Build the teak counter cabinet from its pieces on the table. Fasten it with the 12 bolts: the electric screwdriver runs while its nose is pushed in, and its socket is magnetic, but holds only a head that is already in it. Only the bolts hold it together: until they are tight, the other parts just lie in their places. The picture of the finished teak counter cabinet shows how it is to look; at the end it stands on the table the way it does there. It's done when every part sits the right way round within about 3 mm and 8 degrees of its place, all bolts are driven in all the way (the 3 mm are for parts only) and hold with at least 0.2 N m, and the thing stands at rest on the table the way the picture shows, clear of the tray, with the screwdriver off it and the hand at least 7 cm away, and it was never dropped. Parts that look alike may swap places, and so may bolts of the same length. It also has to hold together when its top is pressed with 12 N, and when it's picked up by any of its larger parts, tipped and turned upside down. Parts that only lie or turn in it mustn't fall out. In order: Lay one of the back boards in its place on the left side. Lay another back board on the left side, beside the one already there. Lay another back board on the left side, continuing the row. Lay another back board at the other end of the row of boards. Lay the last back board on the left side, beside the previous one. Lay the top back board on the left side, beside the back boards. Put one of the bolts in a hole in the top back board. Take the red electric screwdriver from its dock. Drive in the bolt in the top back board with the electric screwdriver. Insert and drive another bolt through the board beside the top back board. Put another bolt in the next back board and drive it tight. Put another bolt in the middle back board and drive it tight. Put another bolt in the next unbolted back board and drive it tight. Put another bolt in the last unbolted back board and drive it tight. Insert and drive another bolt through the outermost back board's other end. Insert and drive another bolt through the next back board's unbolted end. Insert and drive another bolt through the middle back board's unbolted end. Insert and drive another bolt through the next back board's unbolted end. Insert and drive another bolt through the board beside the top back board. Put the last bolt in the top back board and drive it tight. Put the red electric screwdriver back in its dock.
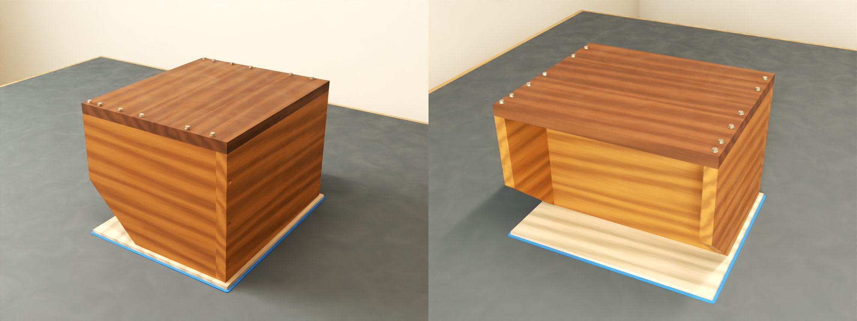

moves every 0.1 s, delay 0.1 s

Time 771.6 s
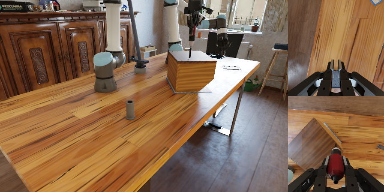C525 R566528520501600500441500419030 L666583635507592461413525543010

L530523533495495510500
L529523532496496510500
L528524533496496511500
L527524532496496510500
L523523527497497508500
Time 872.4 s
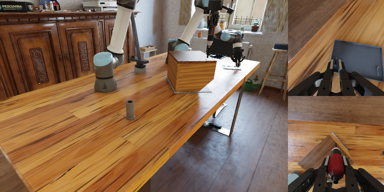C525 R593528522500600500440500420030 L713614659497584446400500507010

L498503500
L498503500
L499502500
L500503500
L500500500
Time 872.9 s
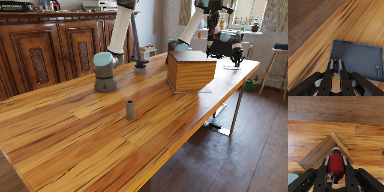C525 R593528522500600500440500420030 L713615659497584446400501507010

hold
hold
hold
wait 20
L499500499
hold
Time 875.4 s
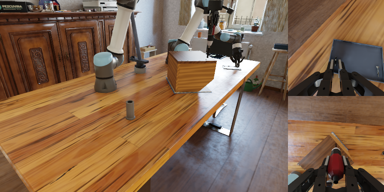C525 R593528522500600500440500420030 L713615659497584446400500507010

L500500499
hold
hold
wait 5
L500500500500500500490
hold
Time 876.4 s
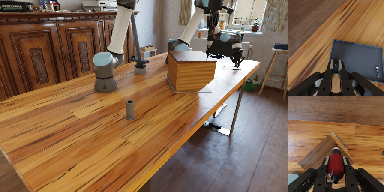C525 R593528522500600500440500420030 L713615658497584446400500507009

hold
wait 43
R499499501
R498500502
R497500503
R497501503
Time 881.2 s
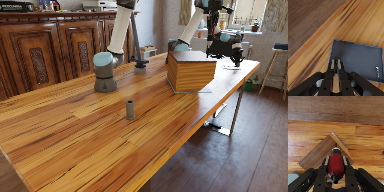C525 R593528523500600500440500420030 L713615658497584446400500507006

R498501503
hold
R500499500
hold
hold
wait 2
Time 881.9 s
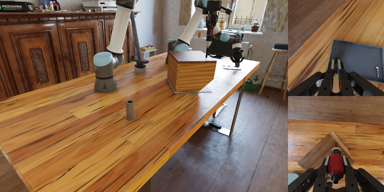C525 R592528524500600500440500420030 L713615658497584446400500507006

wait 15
R500500500
R500502500
R500504500
R500505500
R500505500
R500505500
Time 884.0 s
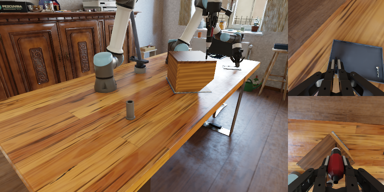C525 R592530524501600500440500420030 L713615658497584446400500507006

R500506500
hold
hold
R500503500
R500504500
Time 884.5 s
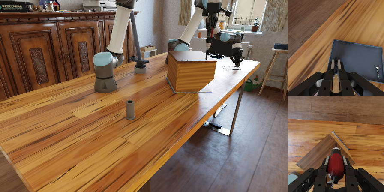C525 R592531524501600500440500420030 L713615658497584446400500507006

R500504500
R500504500500501500500
R500504500
R500504500
hold
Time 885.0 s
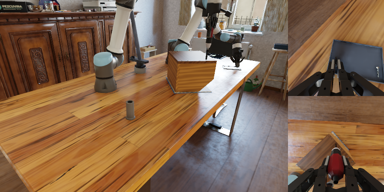C525 R592531524501600500439500421030 L713615658497584446400500507006

R500505500
hold
hold
hold
hold
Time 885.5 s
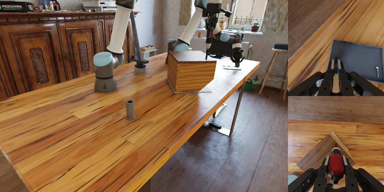C525 R592531524501600500439500421030 L713615658497584446400500507006

hold
hold
R500504500
R500505500
hold
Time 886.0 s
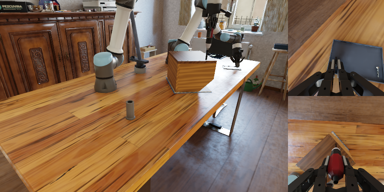C525 R592532524501600500439500421030 L713615658497584446400500507006

hold
hold
R500504500500501500500
hold
R500505500
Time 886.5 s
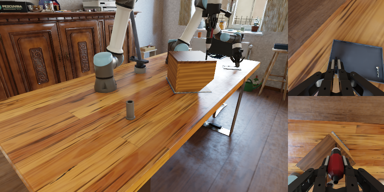C525 R592532524501600500439500421030 L713615658497584446400500507006

hold
hold
hold
hold
hold
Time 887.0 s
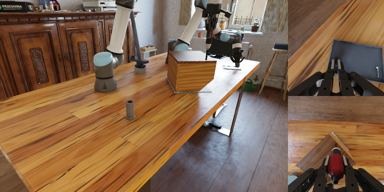C525 R592532524501600500438500421030 L713615658497584446400500507006

R500505500
hold
hold
hold
R500505500
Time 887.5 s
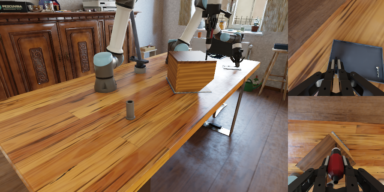C525 R592532524501600500438500421030 L713615658497584446400500507006

hold
hold
R500504500500501501500
R500505500
R500505500
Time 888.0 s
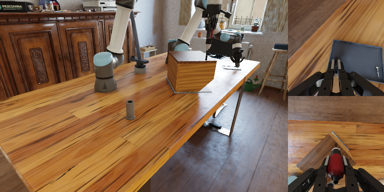C525 R592533524501600500438500422030 L713615658497584446400500507006

R500505500500500500500
hold
R500504500
hold
R500505500
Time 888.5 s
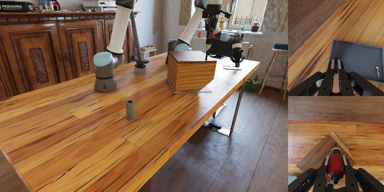C525 R592533524501600500438500422030 L713615658497584446400500507006

hold
hold
hold
R500499500
hold
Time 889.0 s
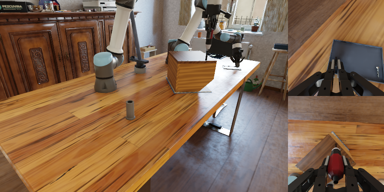C525 R592533524501600500438500421030 L713615658497584446400500507006

hold
hold
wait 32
R500501500500499500500 L500497500
R500498500 L499494499
R500494499 L496490495501498502500
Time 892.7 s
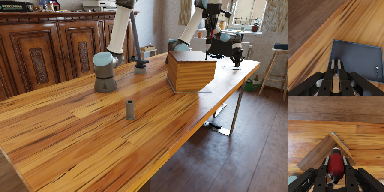C525 R592532524501600500438500421030 L713614658497584446400500507006

R499489498 L492487490501497504500
R496484494 L487485484502495505500
R493484489 L482484478502493507500
R489484482 L476484470503490510500
R486484475 L471484465504488512500
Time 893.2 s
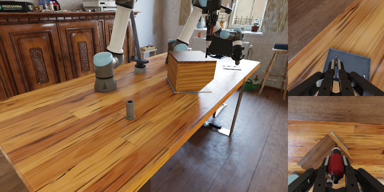C525 R591528522501600500438500421030 L708608653495585448400495501006

R483485469500499500500 L469484462504488513500
R481488465 L469484461504488513500
R480490463 L469484461505488513500
R480491465500499500500 L470483463505487512500
R483493470 L469483464505487512500
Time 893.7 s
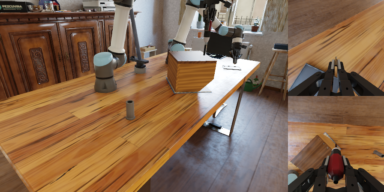C525 R581520505501600500439501421030 L691599631487587453407472475006

R486493476 L469483463505488512500
R489495482 L468483462505487512500
R493497489 L469484462505487512500
R497499495 L469485463506487512500
R499499499 L469485464506488511500
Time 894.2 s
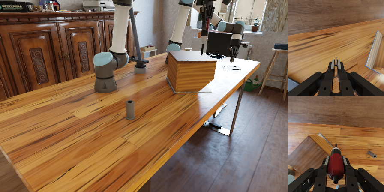C525 R574517493501600500440501420030 L674590611479588458425458450006

L469484463506487511500
L469484462507487511500
L468483462507487511500
L468483463507487511500
L469484463507487511500
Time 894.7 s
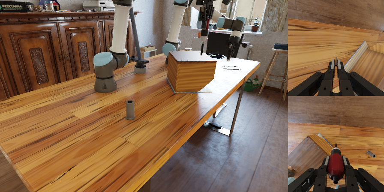C525 R574517493501600500440501420030 L656581591471588463449453428006

L469484461508487510500
L469484461508487510500
L470484462508487510500
L469483462509487510500
L469483462509488509500
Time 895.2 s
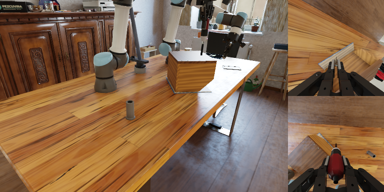C525 R574517493501600500440501420030 L639572570463587469477459412006

L469483461509487509500
L468483460509487509500
L469484461509487509500
L469484462510487509500
L468484462510487509500
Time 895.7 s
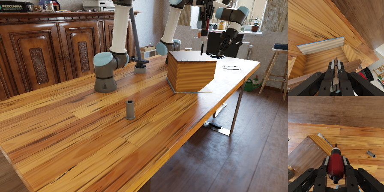C525 R574517493501600500440501420030 L622563550456586475505474404006

L469484463510488508500
L472487466510489507500
L474491468509490507500
L480498474507492506500
L485503481505493504500
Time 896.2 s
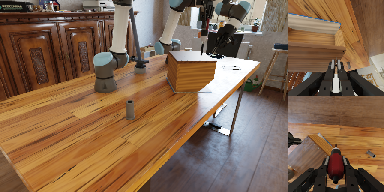C525 R574517493501600500440501420030 L607556532450584480527494404006

R500499500500499500500 L492507489503496503500
L496508495501498502500
L499508498
L500506499
hold
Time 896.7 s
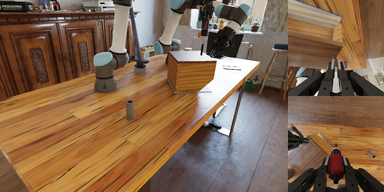C525 R574517493501600500440501420030 L601559524446582482535503407006

hold
hold
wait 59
L501500500
L503501501499501499500
L504503502499502499500
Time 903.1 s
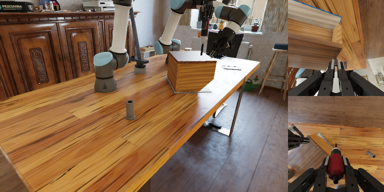C525 R574517493501600500440501420030 L602560524446582482535502406006

L504503501499501499500
L503503501
L501502501
L500502500
hold
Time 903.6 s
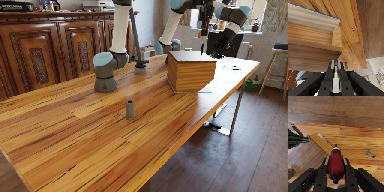C525 R574517493501600500440501420030 L603561525447583481534501406006

L500502499
L500503500
L500500500
hold
hold
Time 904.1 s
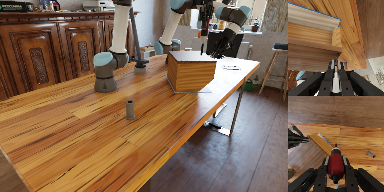C525 R574517493501600500440501420030 L603561525447583481534501406006

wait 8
L500501500
L500502500
L499503500
hold
L498503499
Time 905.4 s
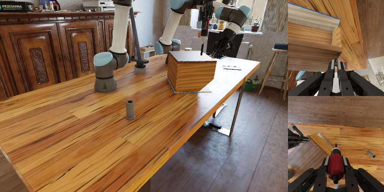C525 R574517493501600500440501420030 L603561525447583481534500406006

hold
L498503499
hold
L499502500499501503500
L500502500497501508500
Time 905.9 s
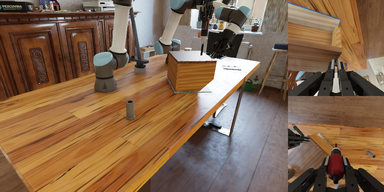C525 R574517493501600500440501420030 L603562525447583482534501406006

L501503500496500513500
L501502500496500514500
L501502501495500514500
L502502501495500515500
L501502501496500511500
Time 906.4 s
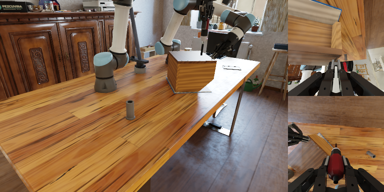C525 R574517493501600500440501420030 L604563525430567476533501406006

hold
L499500500500500501500
hold
hold
hold
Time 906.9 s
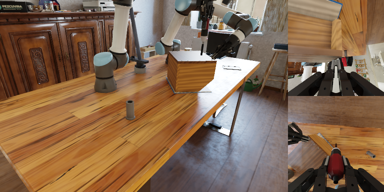C525 R574517493501600500440501420030 L604563525426562475533501406006

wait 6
L500500500
L500500500500500501514
L500500500500500501507
L500499500500500500500
hold
hold
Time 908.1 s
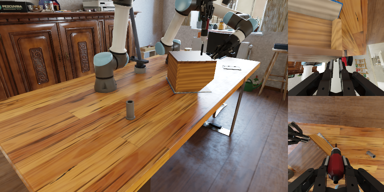C525 R574517493501600500440501420030 L604563525425561475533501406013

hold
hold
hold
hold
hold
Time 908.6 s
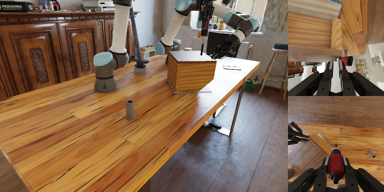C525 R574517493501600500440501420030 L604563525425561475533501406013

hold
hold
hold
hold
hold
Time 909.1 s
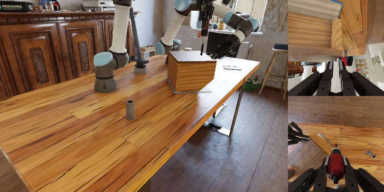C525 R574517493501600500440501420030 L605563525425561475533501406013

hold
hold
hold
hold
hold
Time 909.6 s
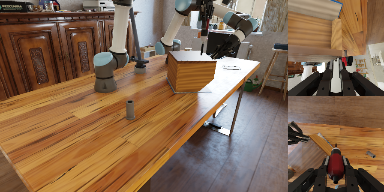C525 R574517493501600500440501420030 L605563525425561475533501406013

hold
hold
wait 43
R503500503 L501498500
R507500507 L502495501
R513500514 L505494506502499499500
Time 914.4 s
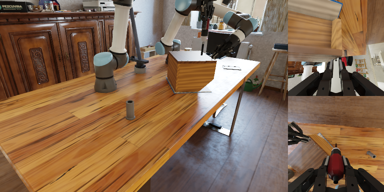C525 R575518494501600500440501420030 L605562526425561475533501406013

R517501519 L507495511503499499497
R522502524 L512498518506499498500
R527502529 L517501525509498497500
R530503533 L521505533512496496500
R531504534 L523510539514496496500
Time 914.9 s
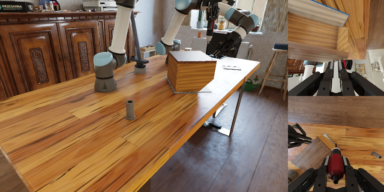C525 R585518504500600500440500420030 L610561533428566478536508407010

R529505532 L524513541515496495500
R527505529 L524513541516495494500
R523507525 L524514542516495494500
R517511518 L524515543516495493500
R510512511 L524515542516495493500
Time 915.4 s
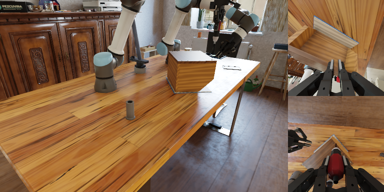C525 R601522521500600500440500420030 L624568557436577492547530417010

R506511506 L523514543515494492500
R502509503 L524513543515494492500
R501507501 L526513543515494491500
L527515543514494491500
R500501500 L527516543514494490500
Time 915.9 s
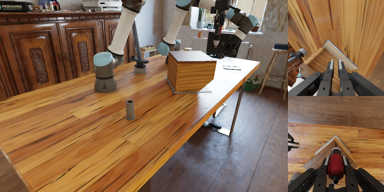C525 R603528524501600500440501420030 L637576580448585507562543434010

L526516543514494490500
L527514542513493490500
L527514543513493489500
L525514542513493489500
L525515543512493488500
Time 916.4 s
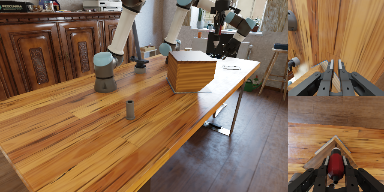C525 R603528524501600500440501420030 L652584603461590521577544454010

L526515543512493488500
L526514543511493488500
L525513543511493487500
L525513543511493487500
L525513542510494487500
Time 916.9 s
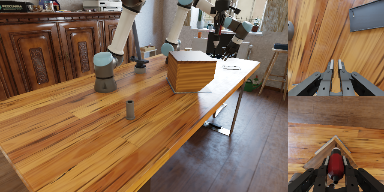C525 R603528524501600500440501420030 L665591627476590535590534474010

L526514543509494486500
L527515543509493485500
L525515541509493485500
L524515540508494486500
L521516535507495488500
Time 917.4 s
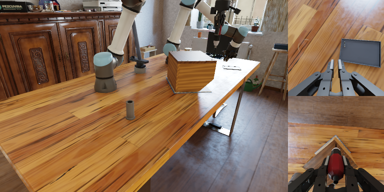C525 R603528524501600500440501420030 L678598647490588546598516489010

L517518529506496490500
L512518522504497492500
L508515514503498494500
L504512506
L501510502501500498500
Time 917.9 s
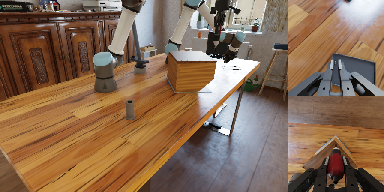C525 R603528524501600500440501420030 L686608662500584554600501498010

hold
L499502500
hold
hold
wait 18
L500502500
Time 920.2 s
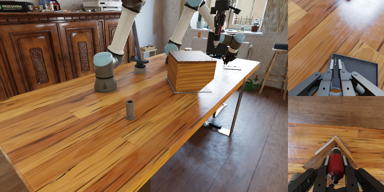C525 R603528524501600500440501420030 L686609662501584554600500498010

L499504500500501500500
L499506501
L499506501
L499506501
L499505501
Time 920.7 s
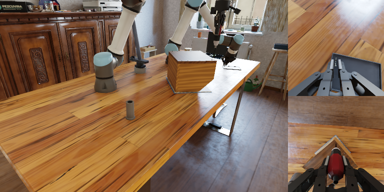C525 R603528524501600500440501420030 L686612662502584554600500497010

L500505500
L501504500
L502503500
L502503500
L502503500
